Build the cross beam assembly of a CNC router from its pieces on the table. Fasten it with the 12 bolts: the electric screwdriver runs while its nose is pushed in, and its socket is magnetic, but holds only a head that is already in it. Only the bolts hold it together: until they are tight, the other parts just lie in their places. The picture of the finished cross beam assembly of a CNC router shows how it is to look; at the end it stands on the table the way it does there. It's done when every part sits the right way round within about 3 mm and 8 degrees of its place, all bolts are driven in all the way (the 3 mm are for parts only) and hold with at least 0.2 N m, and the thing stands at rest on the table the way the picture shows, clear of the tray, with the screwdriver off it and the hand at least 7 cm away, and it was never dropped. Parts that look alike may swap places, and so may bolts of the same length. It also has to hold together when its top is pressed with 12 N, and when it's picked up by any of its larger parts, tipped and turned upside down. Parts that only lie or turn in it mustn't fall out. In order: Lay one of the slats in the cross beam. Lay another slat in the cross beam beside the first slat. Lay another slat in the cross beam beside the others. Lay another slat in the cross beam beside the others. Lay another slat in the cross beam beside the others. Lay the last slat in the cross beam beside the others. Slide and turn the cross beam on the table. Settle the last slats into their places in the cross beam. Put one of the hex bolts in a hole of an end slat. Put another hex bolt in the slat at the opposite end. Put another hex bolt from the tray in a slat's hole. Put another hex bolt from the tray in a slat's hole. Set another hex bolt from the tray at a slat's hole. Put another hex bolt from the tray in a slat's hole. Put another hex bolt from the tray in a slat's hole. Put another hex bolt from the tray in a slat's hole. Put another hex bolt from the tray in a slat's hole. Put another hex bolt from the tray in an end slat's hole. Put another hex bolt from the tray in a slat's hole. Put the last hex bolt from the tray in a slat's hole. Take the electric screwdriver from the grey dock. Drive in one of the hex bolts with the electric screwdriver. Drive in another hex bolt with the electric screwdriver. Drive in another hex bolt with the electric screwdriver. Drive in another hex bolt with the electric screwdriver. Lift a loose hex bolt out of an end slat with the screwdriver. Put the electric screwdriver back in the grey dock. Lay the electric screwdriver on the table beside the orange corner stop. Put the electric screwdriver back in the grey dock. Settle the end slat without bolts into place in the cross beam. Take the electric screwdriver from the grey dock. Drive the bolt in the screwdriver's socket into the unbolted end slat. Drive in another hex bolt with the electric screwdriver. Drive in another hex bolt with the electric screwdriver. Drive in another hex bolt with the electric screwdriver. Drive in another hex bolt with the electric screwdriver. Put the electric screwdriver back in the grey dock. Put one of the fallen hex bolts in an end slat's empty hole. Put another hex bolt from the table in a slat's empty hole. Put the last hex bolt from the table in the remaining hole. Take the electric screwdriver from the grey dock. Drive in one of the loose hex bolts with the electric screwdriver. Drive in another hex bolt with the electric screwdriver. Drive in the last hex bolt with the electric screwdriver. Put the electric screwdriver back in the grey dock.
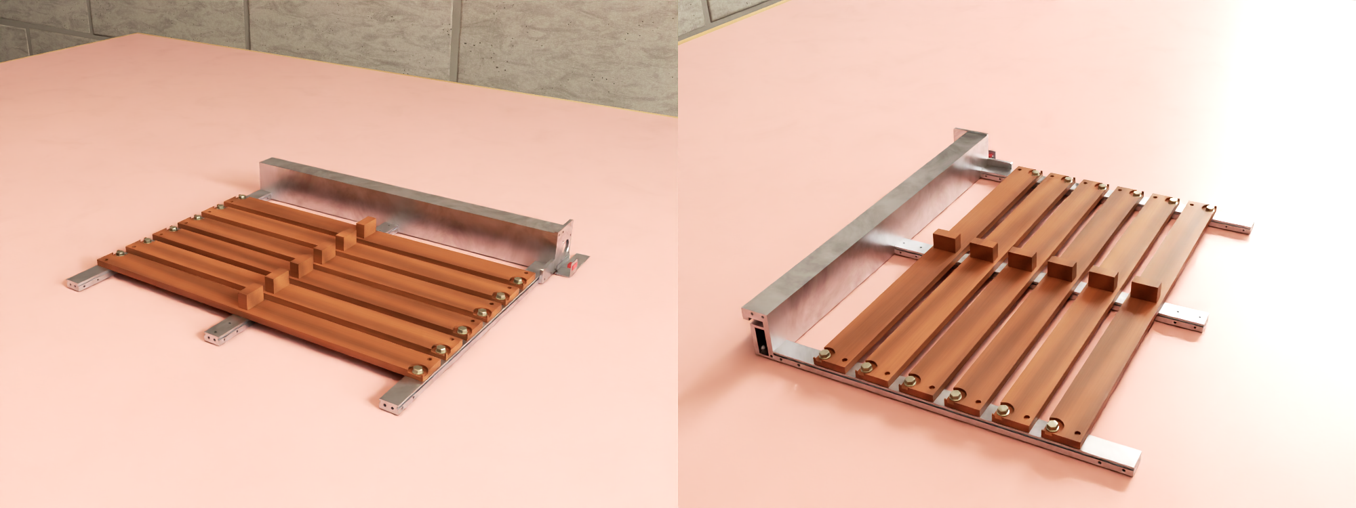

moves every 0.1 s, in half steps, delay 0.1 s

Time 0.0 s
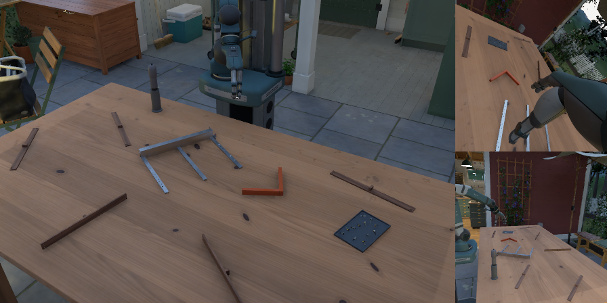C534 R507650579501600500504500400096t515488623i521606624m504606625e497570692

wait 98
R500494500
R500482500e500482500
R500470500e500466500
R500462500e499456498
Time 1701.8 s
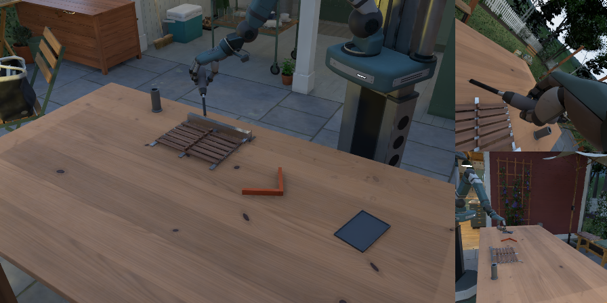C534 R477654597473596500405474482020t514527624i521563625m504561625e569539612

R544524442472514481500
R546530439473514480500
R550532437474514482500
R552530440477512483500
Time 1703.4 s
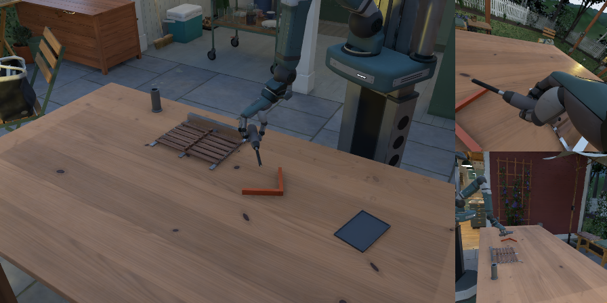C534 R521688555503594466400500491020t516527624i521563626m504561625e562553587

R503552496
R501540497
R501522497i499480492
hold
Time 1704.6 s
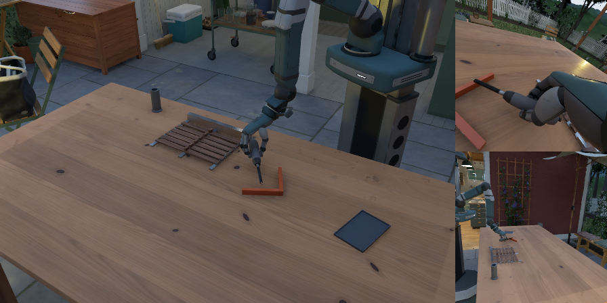C534 R522701554503594466401500490020t515527624i519563625m504561625e556565582

hold
Ri501481493
hold
hold
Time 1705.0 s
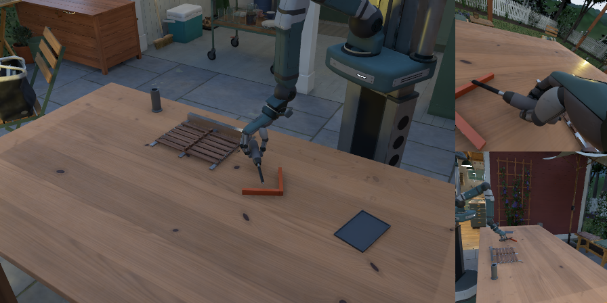C534 R522701554503594466401500490020t515527624i520563626m505561625e556565582

hold
hold
hold
Rt504527491
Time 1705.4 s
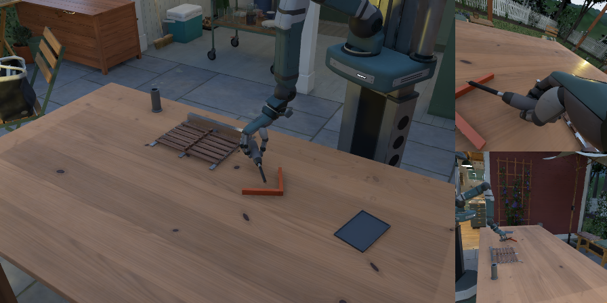C534 R522701554503594466401500490020t514527624i521563626m505561625e556565582

hold
Rm499493497
hold
Rt505527491
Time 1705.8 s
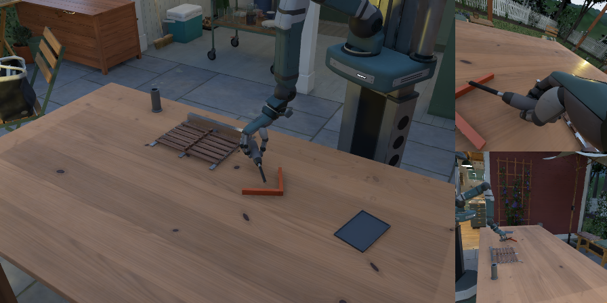C534 R522701554503594466401500490020t514527624i521563626m505561625e556565582

hold
Ri499480492
hold
hold
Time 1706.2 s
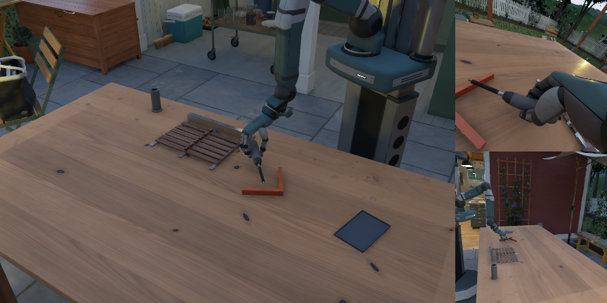C534 R522701554503594466401500490020t515527624i521563626m504561625e556565582

hold
hold
hold
hold
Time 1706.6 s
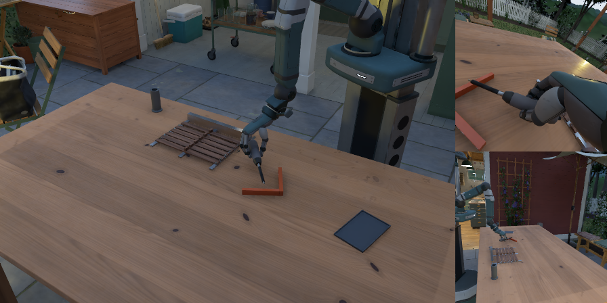C534 R522701554503594466401500490020t515527624i521563626m504561625e556565582

hold
hold
hold
hold
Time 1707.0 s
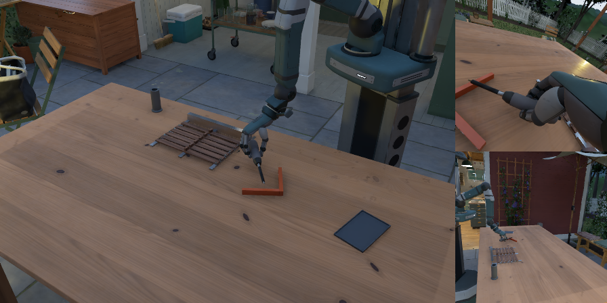C534 R522701554503594466401500490020t515527624i521563626m504561625e556565582

hold
hold
hold
hold
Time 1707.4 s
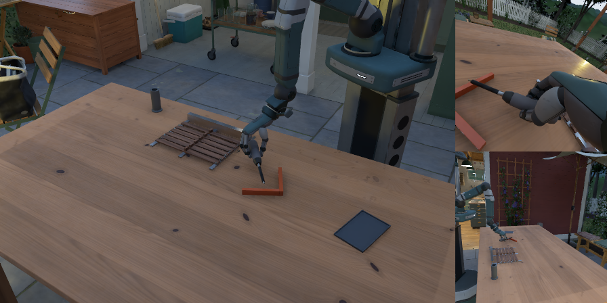C534 R522701554503594466401500490020t515527624i521563626m504561625e556565582

hold
hold
hold
hold
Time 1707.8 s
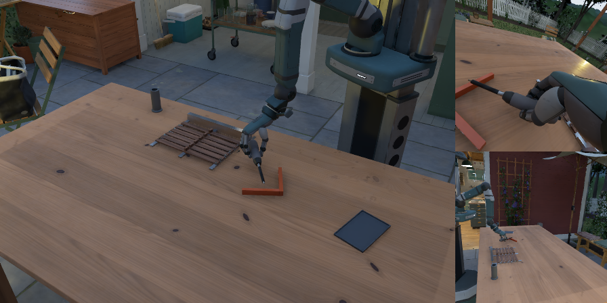C534 R522701554503594466401500490020t515527624i521563626m504561625e556565582

hold
R502500499
R504506500500500500500
R507510501
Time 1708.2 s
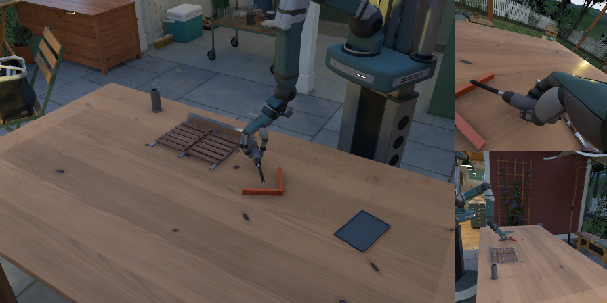C534 R522701554503594466401500490020t515527624i521563626m504561625e556565582

R506512499
R504514500
R502514499500500500500
R502514499
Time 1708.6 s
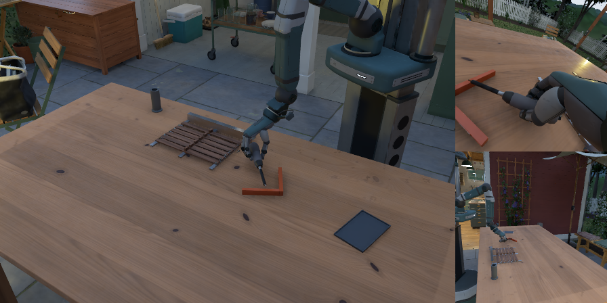C534 R523705554503594466401500490020t515527624i521563626m504561625e554569581

R502514499
R499514498
R500512500
R503510501
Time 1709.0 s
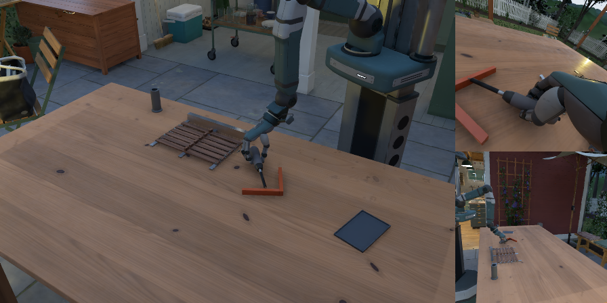C534 R523708554504594466401500490020t515527624i521563625m504561625e553572580

Rm501493497
R500500500
hold
hold
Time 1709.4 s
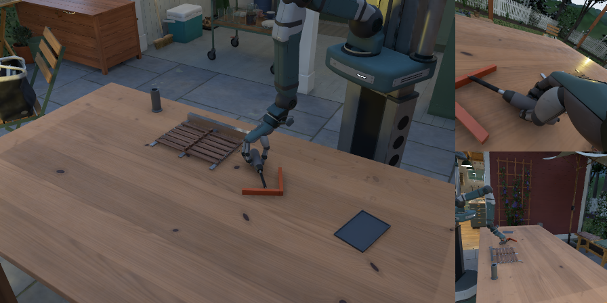C534 R524709554504594466401500490020t516527624i521563625m505561625e553573579

Rm500494497
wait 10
Rt505527490
hold
hold
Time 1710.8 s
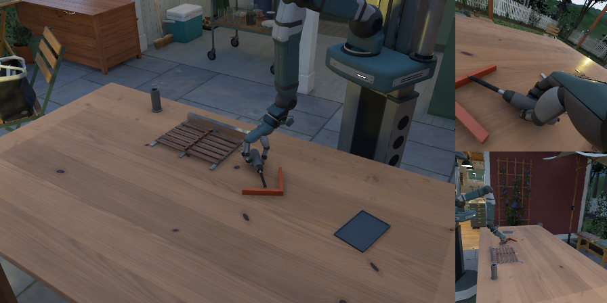C534 R524709554504594466401500490020t516527624i521563625m505561625e553573579

hold
hold
Rm500493497
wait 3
Rt504527491
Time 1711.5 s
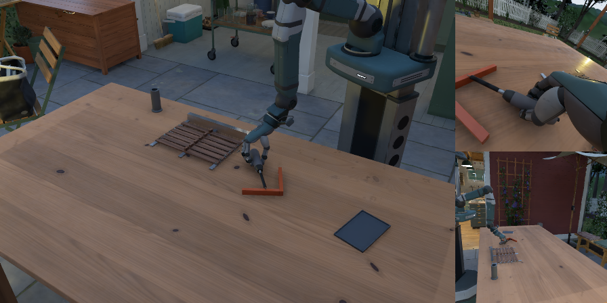C534 R524709553504594466401500490020t516527624i521563625m505561625e553573579

hold
hold
hold
hold
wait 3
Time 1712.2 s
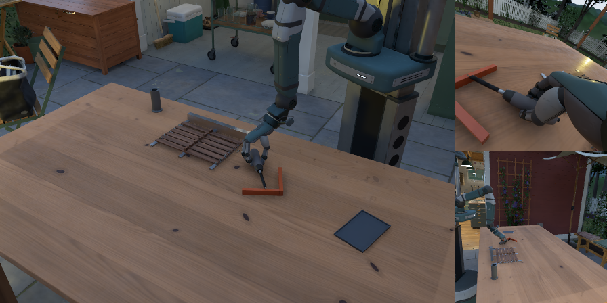C534 R524709554504594466401500490020t516527624i521563625m505561625e553573579

hold
hold
hold
hold
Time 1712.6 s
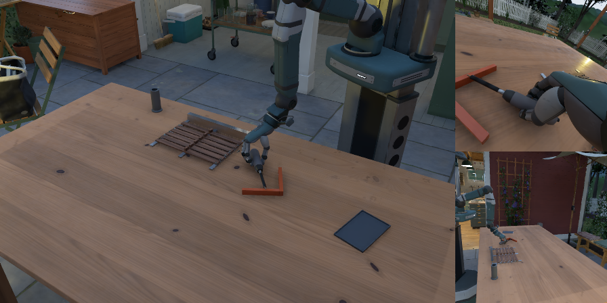C534 R524709554504594466401500490020t516527624i521563625m505561625e553573579

hold
hold
hold
hold
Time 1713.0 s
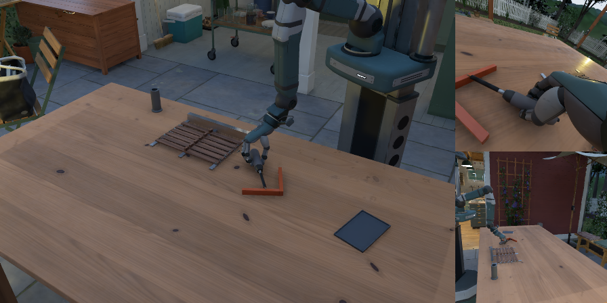C534 R524709554504594466401500490020t516527624i521563625m505561625e553573579

hold
hold
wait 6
R499502503
hold
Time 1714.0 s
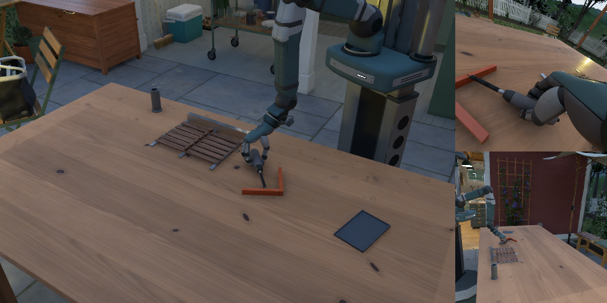C534 R524709554504594466401500490020t516527624i521563625m505561625e553573579

R500500500
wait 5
R499500503
R499502503
hold
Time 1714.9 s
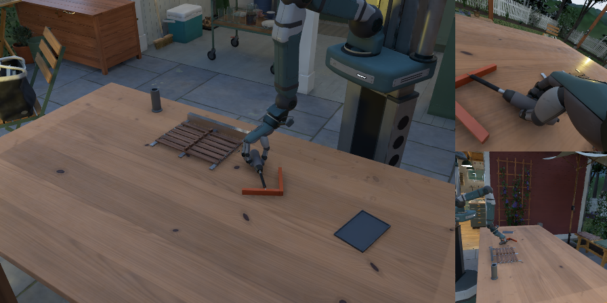C534 R524710554504594466401500490020t516527624i521563625m505561625e552574579

hold
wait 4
R500500500
R500502500
hold
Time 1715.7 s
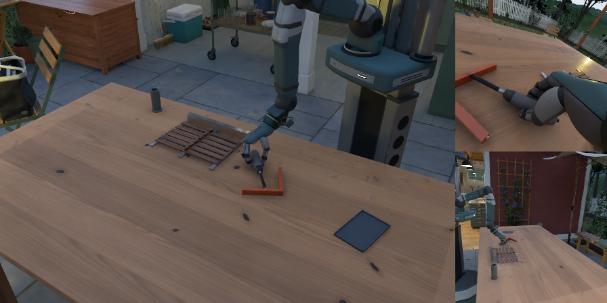C534 R524710554504594466401500490020t516527624i521563625m505561625e552574579

hold
R499498503t503527490
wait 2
Rt502514497i499490497m500497499
R500500500t500499500i500499500m500499500
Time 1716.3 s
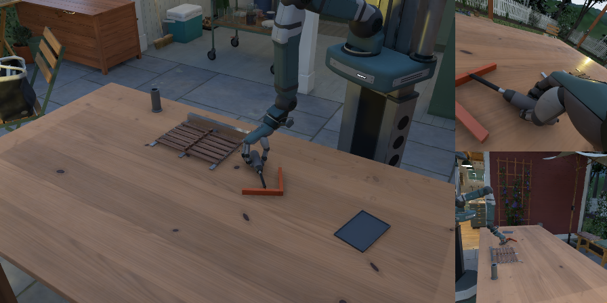C534 R524711554503594466401500490020t516527624i521563625m505561625e552574579

Rt500498500i500502500m500502500
Rt500497500i500503500m500504500
Ri500503500
hold
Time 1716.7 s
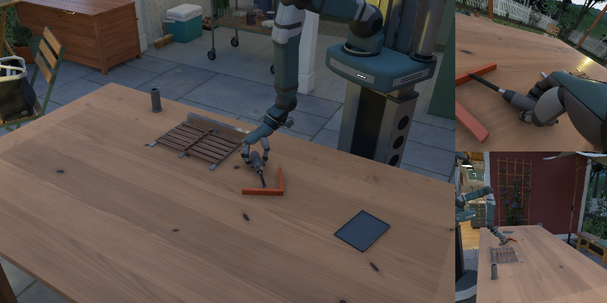C534 R524711554504594466401500490027t516523624i521566626m505564626e552574579

Rt500499500i500503500m500504500
hold
Rt500501500
hold
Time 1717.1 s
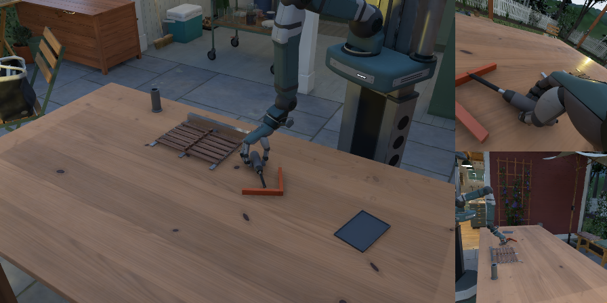C534 R524711554504594466401500490031t516523624i521569626m505569626e552574579

Rt499500500i500502500m499503500
Rt500499500
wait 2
Rt500498500i500502500m500502500
hold
Ri500502500
hold
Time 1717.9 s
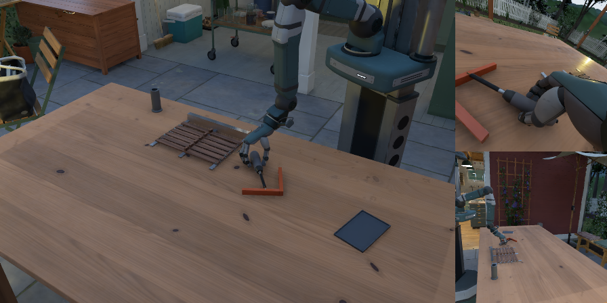C534 R524711554504594466401500490037t515521624i521573626m504573626e552574579

R500496500t500498500i500502500m500502500
R500490500
R500484500t500498500i500502500
R500478500
R500470500
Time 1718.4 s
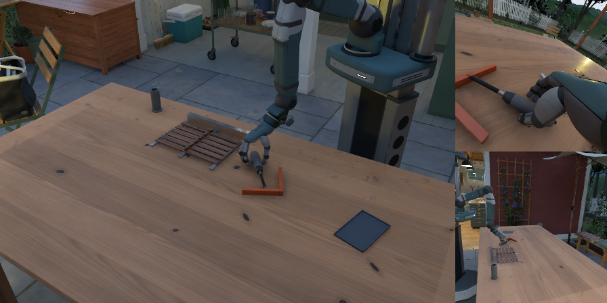C534 R524709554503594466401500490040t515519624i521575626m504575626e553572580

R501464502
R500468500
hold
hold
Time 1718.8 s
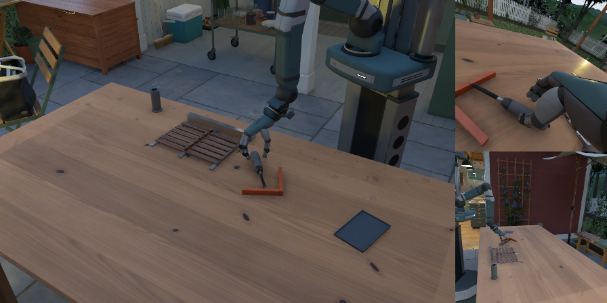C534 R524702554503594466401500490041t515519624i521575626m504575626e556566581

R500500500
hold
hold
hold
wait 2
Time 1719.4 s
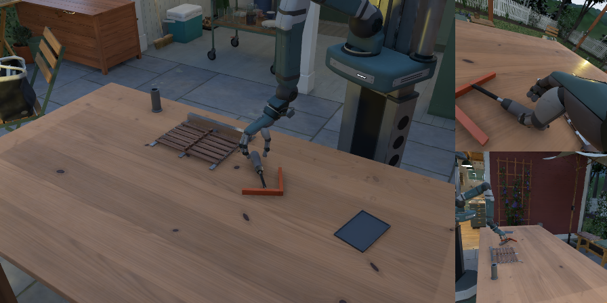C534 R524702554504594466401500490041t515519624i521575626m504575626e556565582

hold
hold
hold
hold
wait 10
